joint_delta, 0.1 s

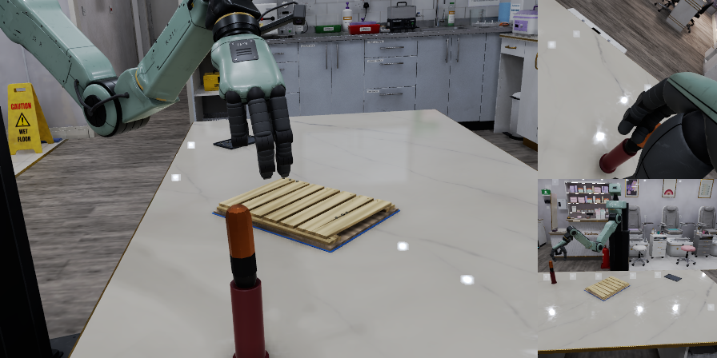R joints 22 46 86 -25 -102 38, 708 -325 246, 6 3 -100, 34 -94 -1, 55, tips 19 19 149, 31 93 150, 8 94 150, -13 49 80. Torso joints 578. Base. Camera 870 -999 445, -23 92 -32, 97 22 -5

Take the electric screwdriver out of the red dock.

R526548435473499494501t500499500i500501500m500501500r500500500 B500500500
